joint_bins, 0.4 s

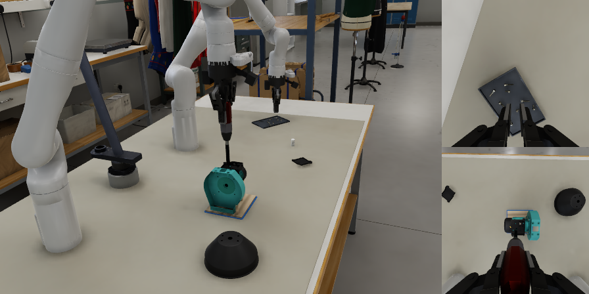R joints 33 26 -19 81 8 75 -52, 390 12 277, 0 0 -100, 2 -100 0, 30. L joints -58 38 -3 100 2 44 30, 315 710 77, -2 -3 -100, 41 -91 2, 14. Camera 821 -890 605, -41 82 -39, 90 42 -6

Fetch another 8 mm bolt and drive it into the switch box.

128 128 128 128 128 128 128 1 127 134 131 130 126 115 123 42
